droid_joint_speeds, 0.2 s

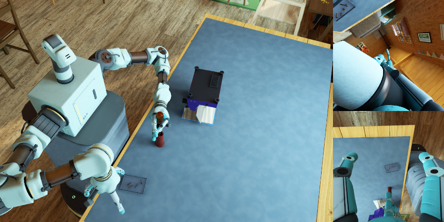R joints 144 56 -124 113 -96 110 45, 396 -310 1073, 0 0 -100, -85 52 0, 142, tips 0 -82 146, 70 41 147, -70 41 147. L joints 47 58 -71 129 -4 5 -27, 415 41 958, 32 -95 1, 95 32 -1, 14, tips 0 -17 142, 14 -14 156, -8 -3 150. Torso joints 295. Base. Camera 724 -588 2034, -24 57 -79, 92 40 1

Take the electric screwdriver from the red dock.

[0.00, 0.00, 0.00, 0.00, 0.00, 0.00, 0.00, 0.00, 0.000, 0.000, 0.000, 0.000, 0.000, 0.000, 0.000, 0.000, 0.000, 0.71, 0.12, -0.26, 0.27, 0.29, -0.28, 0.37, 0.76, 0.000, 0.000, 0.000, 0.000, 0.000, 0.000, -0.016, -0.006, 0.010, 0.000, 0.000, 0.000, 0.00]
